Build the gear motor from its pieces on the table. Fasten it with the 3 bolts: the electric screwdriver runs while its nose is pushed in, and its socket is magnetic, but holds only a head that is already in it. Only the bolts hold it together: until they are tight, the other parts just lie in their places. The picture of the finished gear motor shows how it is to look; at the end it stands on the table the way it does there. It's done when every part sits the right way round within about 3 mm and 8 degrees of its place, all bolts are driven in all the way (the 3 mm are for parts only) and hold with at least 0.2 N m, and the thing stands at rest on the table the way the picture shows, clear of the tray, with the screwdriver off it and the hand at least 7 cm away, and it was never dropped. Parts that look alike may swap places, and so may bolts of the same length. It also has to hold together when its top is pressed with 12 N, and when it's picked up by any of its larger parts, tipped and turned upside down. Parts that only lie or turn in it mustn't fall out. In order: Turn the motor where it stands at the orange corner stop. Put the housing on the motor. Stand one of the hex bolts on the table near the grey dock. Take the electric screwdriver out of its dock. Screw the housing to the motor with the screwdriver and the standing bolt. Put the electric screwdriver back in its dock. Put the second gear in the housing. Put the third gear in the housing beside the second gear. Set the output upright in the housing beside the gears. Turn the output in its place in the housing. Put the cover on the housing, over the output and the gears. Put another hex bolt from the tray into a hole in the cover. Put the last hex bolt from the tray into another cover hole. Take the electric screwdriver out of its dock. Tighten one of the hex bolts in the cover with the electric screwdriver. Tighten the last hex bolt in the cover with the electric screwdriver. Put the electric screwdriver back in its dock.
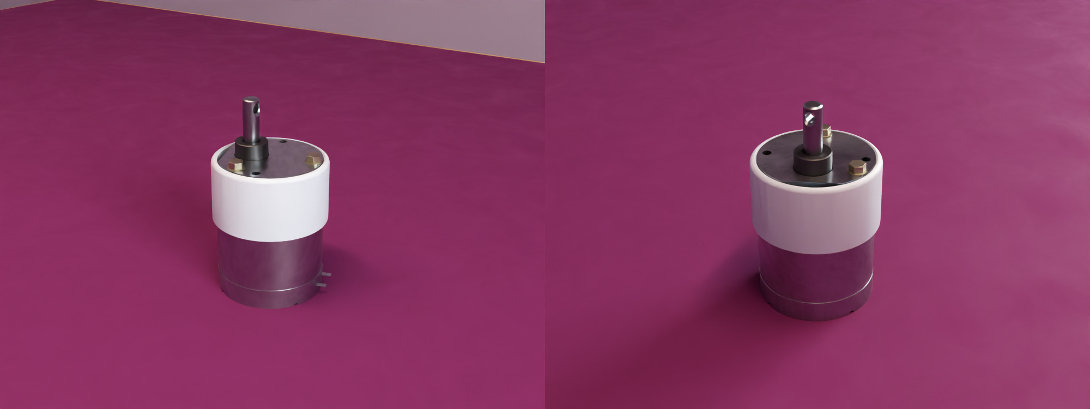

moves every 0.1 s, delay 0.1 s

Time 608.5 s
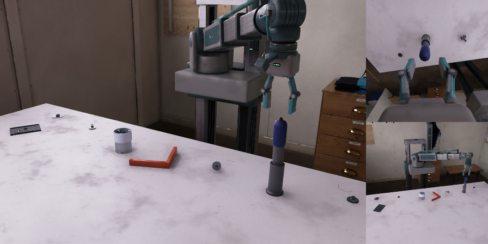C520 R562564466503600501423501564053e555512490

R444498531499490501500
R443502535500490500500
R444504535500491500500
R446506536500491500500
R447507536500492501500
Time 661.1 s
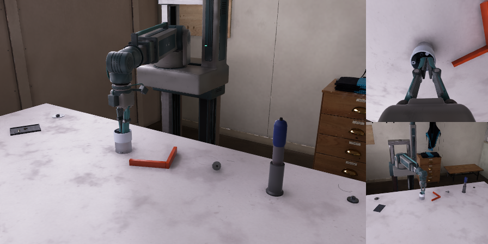C520 R452607534500600501574501433007e459549557

hold
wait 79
R500499500
R500492500
R502482499
R510468495500499500500
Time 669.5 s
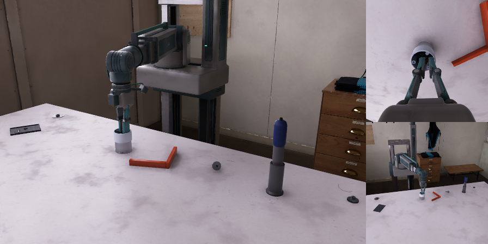C520 R453604533499600501574501433008e459547557

R520459491500499500514
R533457485
R543460481500499500500
R550467476
R554473473500498499500
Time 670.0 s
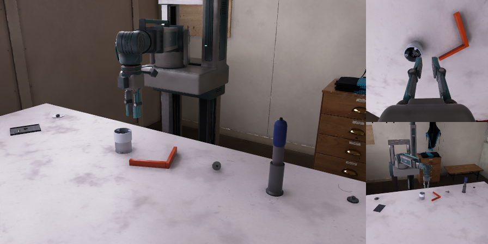C520 R466588527499600501575501434022e471533551

R556479471
R557484471
R558488471500499500500
R560491471
R561493471
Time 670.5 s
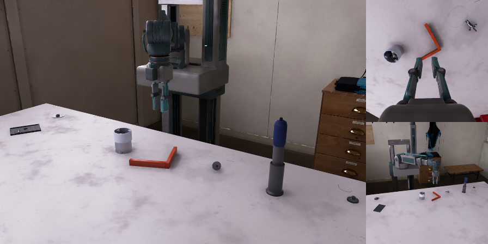C520 R488581516499600501576501436022e486528542

R561494472500499499500
R560496471
R560497471500499499500
R560499471500499499500
R560500471
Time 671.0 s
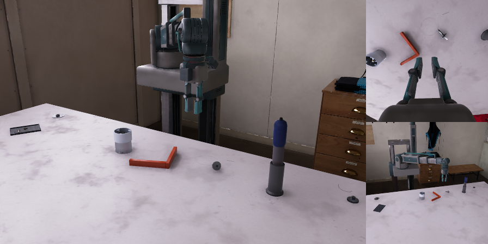C520 R514579504499600501577501436022e508525529

R560502472500499499500
R560503472
R560504471500499500500
R560504470499499500500
R559506470
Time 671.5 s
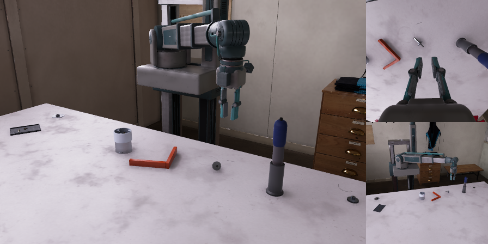C520 R542580491499600501578501438022e536526513

R559507470500499499500
R560509471500499499500
R560510471
R560512472500499500500
R560513473
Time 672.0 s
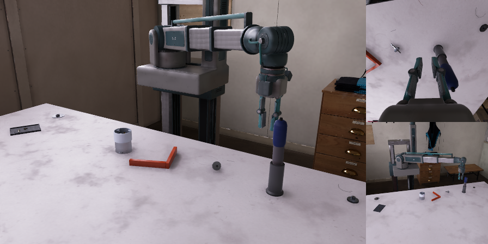C520 R566583480499600501579501439022e554528503

R559516473500499499500
R558518473499499499500
R557521473499498499500
R556523473
R556527473
